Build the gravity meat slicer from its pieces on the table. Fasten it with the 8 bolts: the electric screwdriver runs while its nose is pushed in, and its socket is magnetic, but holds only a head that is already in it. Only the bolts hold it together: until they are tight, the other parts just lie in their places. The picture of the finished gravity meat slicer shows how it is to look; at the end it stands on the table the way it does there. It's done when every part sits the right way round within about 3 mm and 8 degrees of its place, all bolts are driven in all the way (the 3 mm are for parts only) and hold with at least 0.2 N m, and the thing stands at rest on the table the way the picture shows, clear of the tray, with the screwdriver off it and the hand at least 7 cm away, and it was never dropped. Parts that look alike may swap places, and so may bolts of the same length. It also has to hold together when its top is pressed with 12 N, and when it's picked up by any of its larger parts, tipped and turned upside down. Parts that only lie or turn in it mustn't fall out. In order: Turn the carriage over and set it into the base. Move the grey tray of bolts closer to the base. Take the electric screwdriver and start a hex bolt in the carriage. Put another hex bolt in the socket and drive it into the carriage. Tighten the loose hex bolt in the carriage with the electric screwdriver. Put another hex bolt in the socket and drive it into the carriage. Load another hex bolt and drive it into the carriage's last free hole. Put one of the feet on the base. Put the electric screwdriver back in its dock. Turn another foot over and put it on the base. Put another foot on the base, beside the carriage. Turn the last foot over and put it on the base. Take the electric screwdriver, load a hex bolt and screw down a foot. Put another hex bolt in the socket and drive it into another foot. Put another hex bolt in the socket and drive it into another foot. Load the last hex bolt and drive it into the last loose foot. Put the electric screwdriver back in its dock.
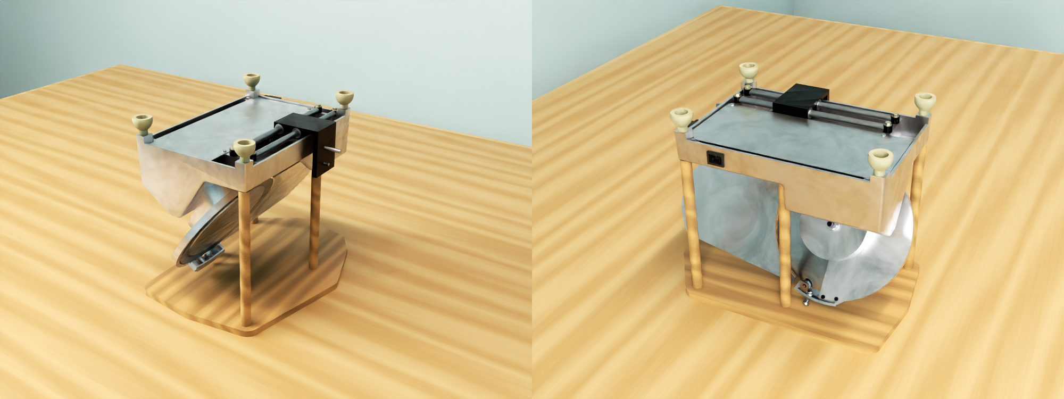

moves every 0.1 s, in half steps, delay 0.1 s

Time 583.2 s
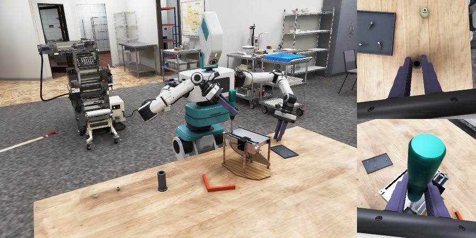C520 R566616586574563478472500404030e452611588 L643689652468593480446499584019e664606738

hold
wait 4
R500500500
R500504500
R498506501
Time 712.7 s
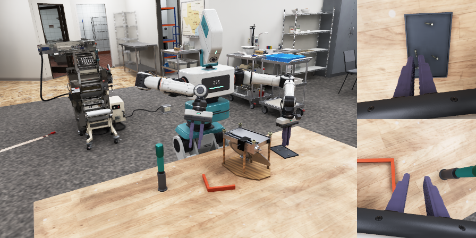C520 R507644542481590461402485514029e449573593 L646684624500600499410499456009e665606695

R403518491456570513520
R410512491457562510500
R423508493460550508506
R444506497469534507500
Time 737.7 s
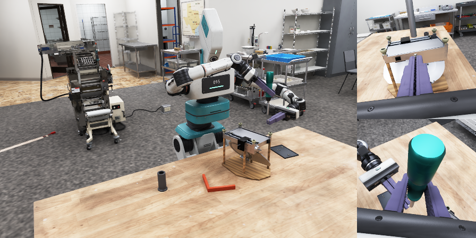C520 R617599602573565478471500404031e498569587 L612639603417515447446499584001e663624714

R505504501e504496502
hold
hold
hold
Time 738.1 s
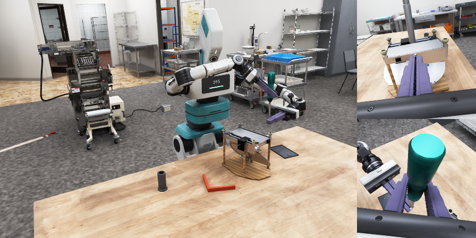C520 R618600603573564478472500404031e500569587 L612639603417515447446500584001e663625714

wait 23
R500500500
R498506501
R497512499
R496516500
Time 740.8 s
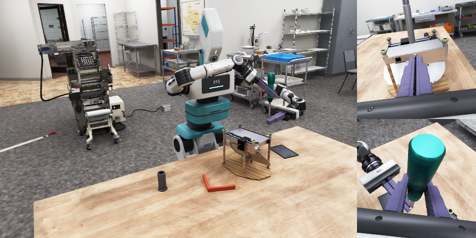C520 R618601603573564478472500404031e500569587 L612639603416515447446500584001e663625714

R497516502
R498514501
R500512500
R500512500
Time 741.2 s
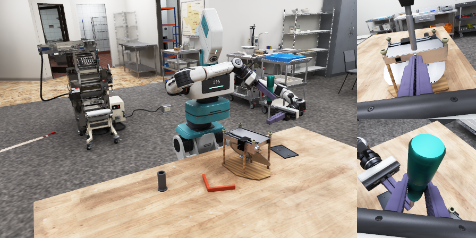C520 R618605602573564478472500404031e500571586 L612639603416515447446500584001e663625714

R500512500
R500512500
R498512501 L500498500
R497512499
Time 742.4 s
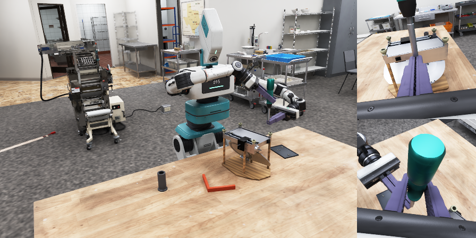C520 R618608602573564478472500404031e500573586 L612640603417516447446500584001e663624714

R500498500
R500498500
hold
hold
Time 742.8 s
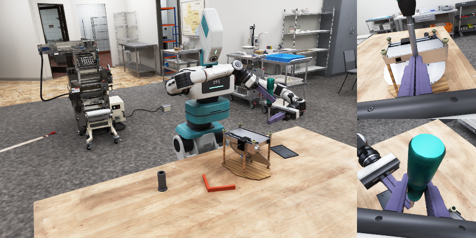C520 R618607602573564478472500404031e500573586 L612639603417515447446500584001e663624714

hold
hold
hold
hold
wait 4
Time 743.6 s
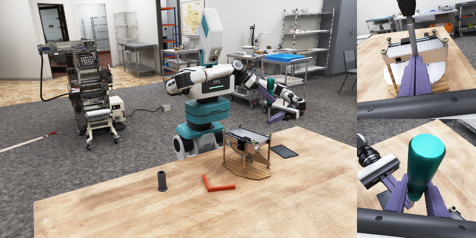C520 R618608602573564478472500404031e500573586 L612639603417515447446500584000e663625714

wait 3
L498500501500500500514
L498500501500500500508
hold
L500500500
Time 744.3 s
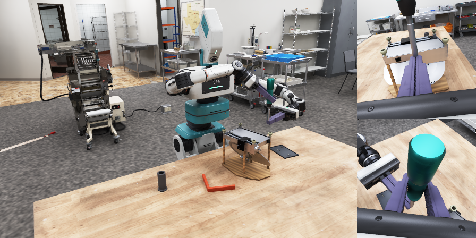C520 R618608602573565478472500404031e500573586 L611639603417515447446500584006e663624714

R501494502
R500482500
R500472500
R498468501
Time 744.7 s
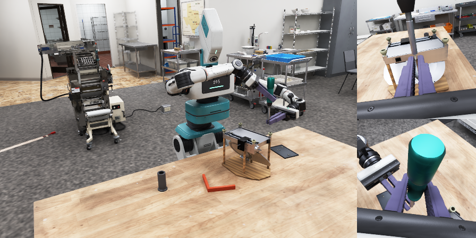C520 R618606602573564478472500404031e500572586 L612639603417515447446500584007e663625714

R499472503
R501484502
hold
hold
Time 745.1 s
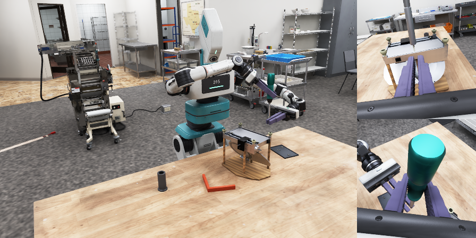C520 R618601602573564478472500404031e500570587 L612639603417515447446500584007e663625714

hold
hold
hold
hold
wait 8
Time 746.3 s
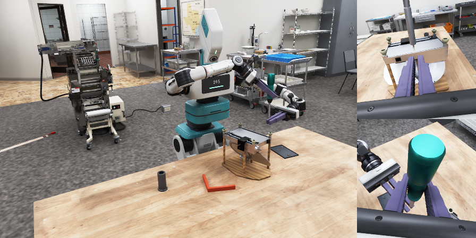C520 R618601602573564478472500404031e500570587 L612639603417515447446500584007e663625714

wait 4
R496498500 L501502502502500499500
R486498497 L507510500505500492500
R473498493 L514520501508502483500
R452500487 L526536501516502469500
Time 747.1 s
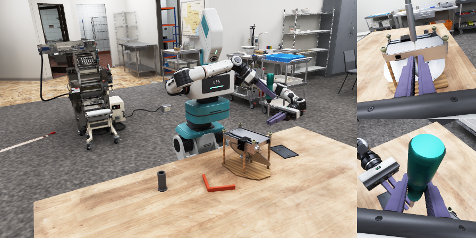C520 R616601602573564478472500404031e499570586 L613641603417520448447500585007e663624714

R432500480e429504491 L539552502524502455500
R416500474 L551564504531502444500e514448468
R408500472 L561570505536502436500
R403502472 L566572504537502433500
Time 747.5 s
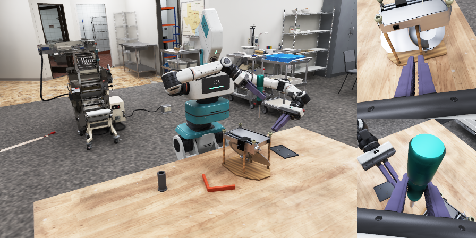C520 R601602597574564478471500404031e484572584 L622653603430557457449502586007e666616709

R403502475 L567574506538504432500
R404500477 L570568507538504432500
R404500477 L570564507538504435500
R404502477e400526535 L561562505534504444500
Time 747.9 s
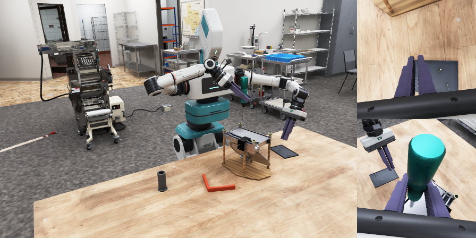C520 R579602591574564478471500404031e462578586 L638668605468593480452502588007e665608695

R408502476 L550560505529504455500
R420504481 L534552505520504467500
R437506485 L520544502511502479500
R459506490 L508534502505500490500
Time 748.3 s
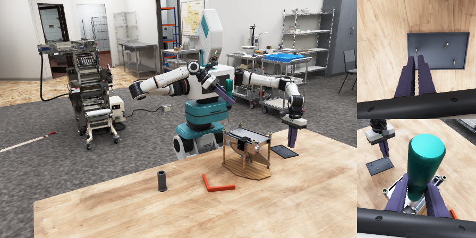C520 R560603586574564478471500404031e441584594 L647680606497600499454499589007e660607681

R478508495 L501522502
R493508500
R498506501 L500502500
hold
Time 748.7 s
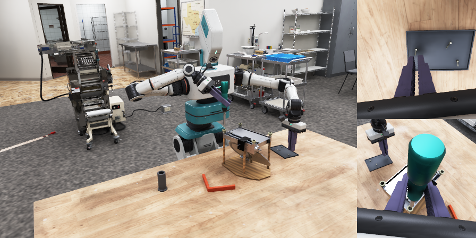C520 R556605585573564478471500404031e435587598 L648684606500600501454499589007e659608680

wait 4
R500498500
hold
hold
hold
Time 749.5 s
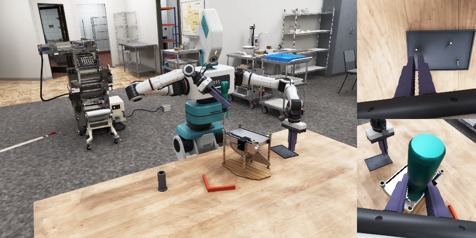C520 R556606585573564478471500404031e435587598 L648684606500600501454499589007e659608680

hold
hold
hold
hold
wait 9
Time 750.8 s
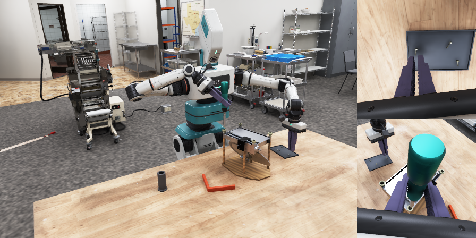C520 R556606585573564478471500404031e435587598 L648684606500600501454499589007e659608680

hold
hold
hold
hold
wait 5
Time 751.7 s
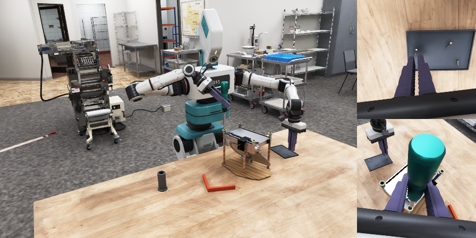C520 R556606585573564478471500404031e435587598 L648684606500600501454499589007e659608680

hold
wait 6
R498500501
R499504503
R499506503
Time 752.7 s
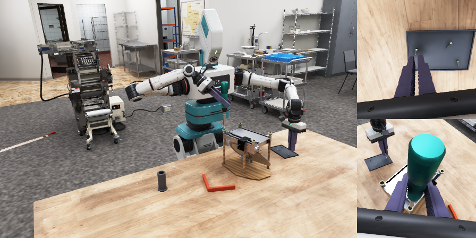C520 R556606585573564478471500404031e435587598 L648684606500600501454499589007e659608680

R498508501
R500508500
R500508500
R501508502
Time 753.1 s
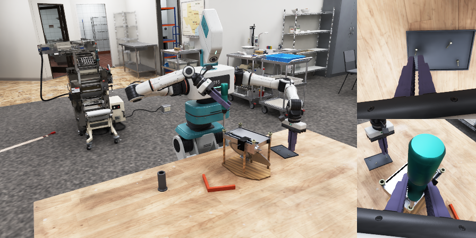C520 R556608586573564478471500404031e435588598 L648684606500600501454499589007e659608680

R499506503
R499506503
R498506501
R499506498
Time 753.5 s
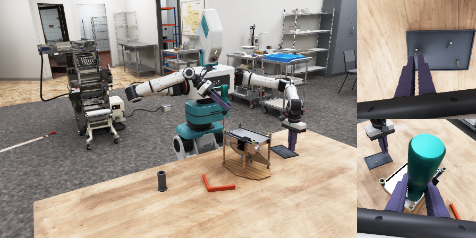C520 R556610586573564478471500404031e434589598 L648684606500600501454499589007e659608680

R499506498
R500506500
R500506500
R498504501
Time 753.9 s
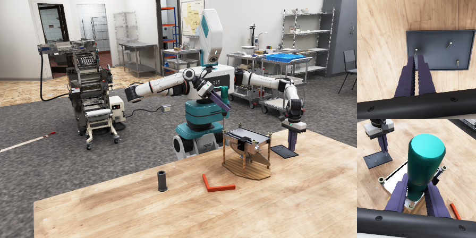C520 R556612586573564478471500404031e434589599 L648684606500600501454499589007e659608680

R498504501
R501504502
R501504502
R500504500
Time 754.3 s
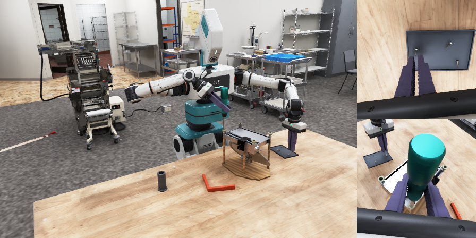C520 R556613586573564478471500404031e434590599 L648684606500600501454499589007e659608680

R500506500
hold
R500498500
hold
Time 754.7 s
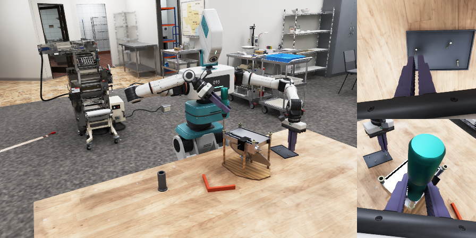C520 R556613586573564478471500404031e434590599 L648684606500600500454499589007e659608680

hold
hold
hold
hold
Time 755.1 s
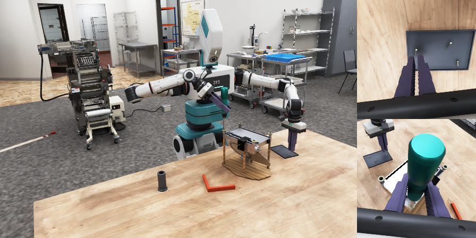C520 R556613586573564478471500404031e434590599 L648684606500600501454499589007e659608680

hold
hold
hold
hold
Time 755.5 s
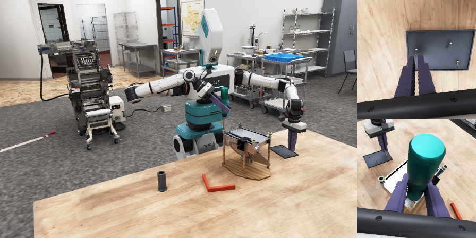C520 R556613586573564478471500404031e434590599 L648684606500600501454499589007e659608680

hold
hold
hold
hold
hold
